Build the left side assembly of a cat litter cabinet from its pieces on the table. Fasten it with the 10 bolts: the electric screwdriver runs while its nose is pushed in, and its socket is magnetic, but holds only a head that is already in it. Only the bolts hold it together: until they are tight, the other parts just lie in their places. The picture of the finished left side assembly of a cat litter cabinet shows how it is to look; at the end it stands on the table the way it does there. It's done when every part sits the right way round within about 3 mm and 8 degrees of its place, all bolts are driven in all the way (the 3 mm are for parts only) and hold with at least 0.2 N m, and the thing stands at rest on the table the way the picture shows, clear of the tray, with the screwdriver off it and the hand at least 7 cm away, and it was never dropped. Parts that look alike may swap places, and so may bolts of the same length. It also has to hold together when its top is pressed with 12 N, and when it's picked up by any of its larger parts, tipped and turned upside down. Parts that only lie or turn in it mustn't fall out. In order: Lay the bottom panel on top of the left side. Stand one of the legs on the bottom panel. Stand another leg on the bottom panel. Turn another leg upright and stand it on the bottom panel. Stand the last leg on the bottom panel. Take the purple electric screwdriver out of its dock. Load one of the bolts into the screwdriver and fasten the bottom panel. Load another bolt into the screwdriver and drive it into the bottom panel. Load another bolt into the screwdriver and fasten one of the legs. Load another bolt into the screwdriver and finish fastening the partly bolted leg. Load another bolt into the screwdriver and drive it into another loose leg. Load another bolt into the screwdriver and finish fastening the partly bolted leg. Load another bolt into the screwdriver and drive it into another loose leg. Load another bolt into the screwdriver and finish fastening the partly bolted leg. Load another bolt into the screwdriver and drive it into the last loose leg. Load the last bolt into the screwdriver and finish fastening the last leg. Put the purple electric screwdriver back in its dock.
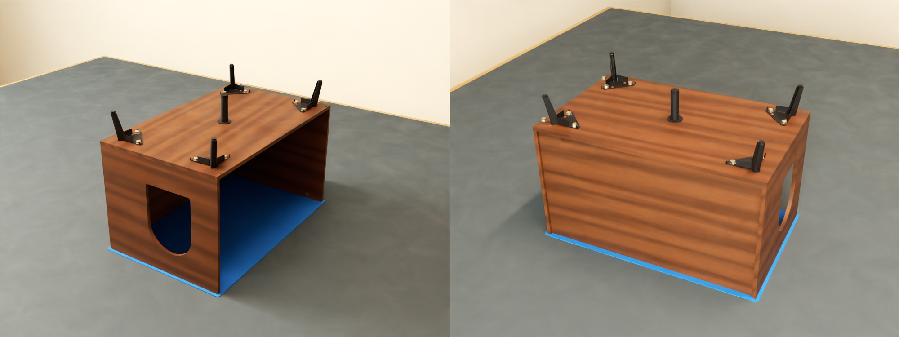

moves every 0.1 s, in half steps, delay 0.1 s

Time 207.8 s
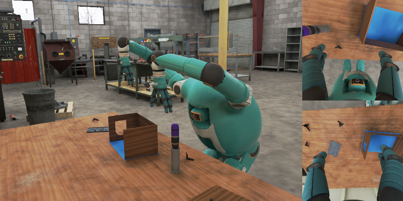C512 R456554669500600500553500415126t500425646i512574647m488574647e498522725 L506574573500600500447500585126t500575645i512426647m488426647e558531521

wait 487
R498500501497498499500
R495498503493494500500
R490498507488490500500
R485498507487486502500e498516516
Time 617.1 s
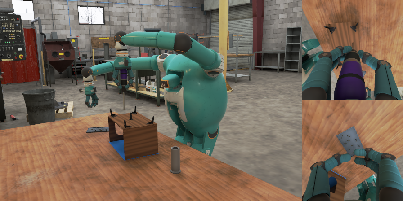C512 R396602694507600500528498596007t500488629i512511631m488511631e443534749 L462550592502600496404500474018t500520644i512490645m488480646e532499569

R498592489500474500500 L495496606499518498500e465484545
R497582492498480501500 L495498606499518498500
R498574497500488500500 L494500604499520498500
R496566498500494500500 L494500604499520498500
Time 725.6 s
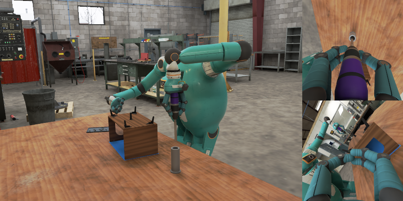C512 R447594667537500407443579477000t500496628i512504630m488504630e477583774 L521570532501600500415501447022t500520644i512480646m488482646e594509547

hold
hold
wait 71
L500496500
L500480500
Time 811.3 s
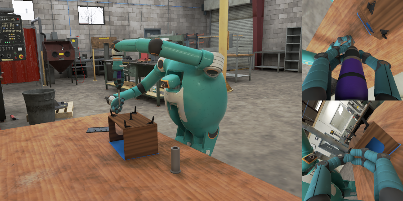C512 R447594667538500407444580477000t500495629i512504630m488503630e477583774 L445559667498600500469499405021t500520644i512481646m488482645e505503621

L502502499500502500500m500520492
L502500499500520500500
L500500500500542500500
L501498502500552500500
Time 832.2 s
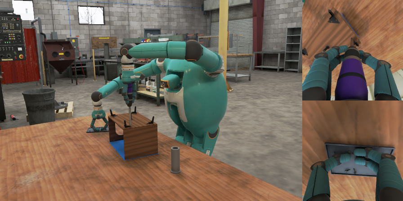C512 R408638686502600503402503479007t500488629i512511630m488511631e447561745 L469566575498600500468500405021t500519644i512481646m488482646e543508557

hold
Ri500505503
hold
hold
hold
hold
Rm500501500
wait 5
L497500499
L497502499
hold
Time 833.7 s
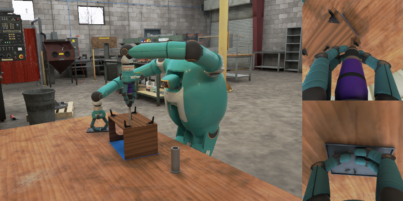C512 R408638686502600503402503479007t500487629i512511630m488512631e447561745 L469566575498600500468500405021t500519644i512481646m488482646e543508557

Rm500499500 L500502500500504500500
Ri500505503 L500502500500522500500
L500502500500536500500
L500502500500508500500
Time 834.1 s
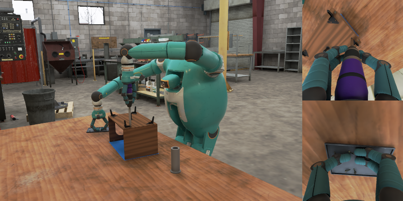C512 R408638686502600503402503479007t500487629i512512630m488511631e447561745 L469566575498600500462499407021t500519644i512481646m488482646e543508557

L502502499500468500500e503492501
L502502499500448500500
L500502500500452500500
L498502501500490500500
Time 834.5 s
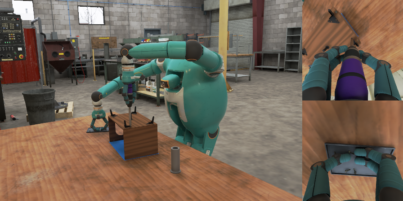C512 R408638686502600503402503479007t500487629i512512630m488511631e447561745 L469566575498600500474499403021t500519644i512481646m488482646e543508557

L496502501500532500500
Ri500504504 L496502501500552500500
L497502499500550500500
L500502500500512500500
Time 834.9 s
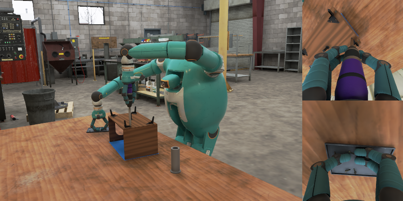C512 R408638686502600503402503479007t500487629i512512630m488511631e447561745 L469566575498600500463499407021t500519644i512481646m488482646e543508557

L500502500500472500500
L500502500500470500500
hold
hold
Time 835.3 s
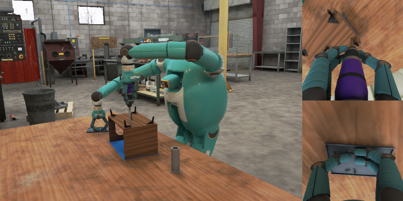C512 R408638686502600503402503479007t500487629i512511631m488511631e447561745 L469566575498600500468499405021t500519644i512481646m488482646e543508557

hold
Ri500505503
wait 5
L497500499
L497498499
L498496501502500499500
hold
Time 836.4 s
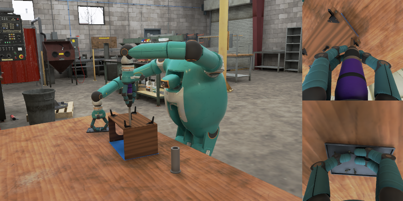C512 R408638686502600503402503479007t500487629i512512631m488511631e447561745 L469566575498600500469499405021t500519644i512481646m488482646e543508557

hold
L499500498
hold
L500502500500502500500
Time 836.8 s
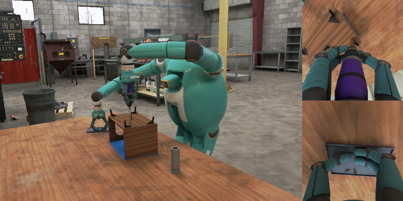C512 R408638686502600503402503479007t500487629i512512631m488511631e447561745 L469566575498600501469500405021t500519644i512481646m488482646e543508557

L500502500500518500500
L500502500500538500500
L500500500500518500500
L498500501499478498500
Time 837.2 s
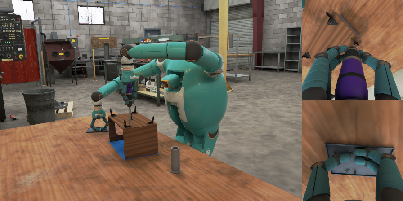C512 R408638686502600503402503479007t500487629i512512631m488511631e447561745 L469566575498600501456500410021t500519644i512481646m488482646e543509557

L498500501499452498500
Ri500504503 L499500498500446500500
L499500496500476500500e503492501
L501500497500520500500
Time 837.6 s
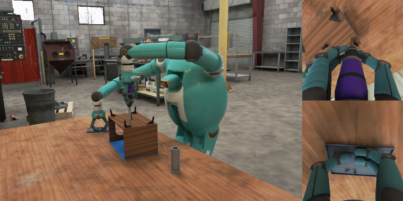C512 R408638686502600503402503479007t500487629i512512631m488511631e447561745 L469566575498600500480500402021t500519644i512481646m488482646e542508558

L500500500500548500500
L499500503500556500500
L499500503500524500500i500525490
L498500501500480500500
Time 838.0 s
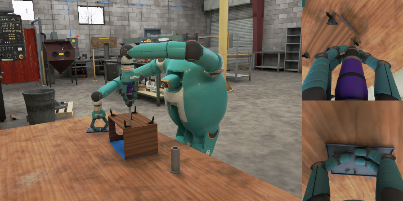C512 R408638686502600503402503479007t500487629i512512631m488511631e447561745 L469566575498600501456500410021t500519644i512481646m488482646e543508557

L497500499500468500500
L499500498500482500500
L500500500
hold
